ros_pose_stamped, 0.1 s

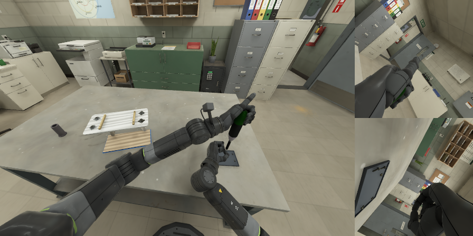R 461 -180 883, 41 -89 -21, 91 42 0, 0, tips 18 42 105, 19 54 107, 6 44 68, -10 41 61, -21 40 55. L 442 -232 1114, -24 -97 8, -96 23 -12, 0, tips 65 -95 80, 22 -41 77, 5 -39 77, -11 -36 75, -29 -44 76. Base. Head 7 38. Camera 105 10 1375, 75 10 -65, 13 -99 -1
right_pose: {position: {x: 0.4614, y: -0.1797, z: 0.8829}, orientation: {x: 0.417, y: 0.655, z: -0.339, w: 0.531}}
right_gripper: {position: 0.0000}
right_thumb: {thumb_x: 0.0178, thumb_y: 0.0418, thumb_z: 0.1054}
right_index: {index_x: 0.0189, index_y: 0.0542, index_z: 0.1074}
right_middle: {middle_x: 0.0062, middle_y: 0.0436, middle_z: 0.0685}
right_ring: {ring_x: -0.0098, ring_y: 0.0415, ring_z: 0.0609}
right_little: {little_x: -0.0210, little_y: 0.0402, little_z: 0.0553}
left_pose: {position: {x: 0.4424, y: -0.2317, z: 1.1141}, orientation: {x: 0.384, y: -0.561, z: 0.486, w: 0.548}}
left_gripper: {position: 0.0000}
left_thumb: {thumb_x: 0.0650, thumb_y: -0.0952, thumb_z: 0.0797}
left_index: {index_x: 0.0216, index_y: -0.0414, index_z: 0.0771}
left_middle: {middle_x: 0.0046, middle_y: -0.0394, middle_z: 0.0770}
left_ring: {ring_x: -0.0109, ring_y: -0.0356, ring_z: 0.0753}
left_little: {little_x: -0.0286, little_y: -0.0438, little_z: 0.0758}
base: {forward: 0.0000, left: 0.0000, turn_left: 0.000}
head: {pan: 0.129, tilt: 0.659}

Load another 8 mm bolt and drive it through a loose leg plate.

right_pose: {position: {x: 0.4611, y: -0.1799, z: 0.8830}, orientation: {x: 0.417, y: 0.655, z: -0.339, w: 0.531}}
right_thumb: {thumb_x: 0.0178, thumb_y: 0.0426, thumb_z: 0.1053}
right_index: {index_x: 0.0188, index_y: 0.0534, index_z: 0.1064}
right_middle: {middle_x: 0.0059, middle_y: 0.0439, middle_z: 0.0683}
right_ring: {ring_x: -0.0098, ring_y: 0.0414, ring_z: 0.0608}
right_little: {little_x: -0.0207, little_y: 0.0402, little_z: 0.0555}
left_pose: {position: {x: 0.4426, y: -0.2325, z: 1.1197}, orientation: {x: 0.385, y: -0.564, z: 0.485, w: 0.546}}
left_gripper: {position: 0.0005}
left_thumb: {thumb_x: 0.0640, thumb_y: -0.0957, thumb_z: 0.0798}
left_index: {index_x: 0.0216, index_y: -0.0418, index_z: 0.0726}
left_middle: {middle_x: 0.0047, middle_y: -0.0406, middle_z: 0.0713}
left_ring: {ring_x: -0.0110, ring_y: -0.0365, ring_z: 0.0711}
left_little: {little_x: -0.0286, little_y: -0.0433, little_z: 0.0741}
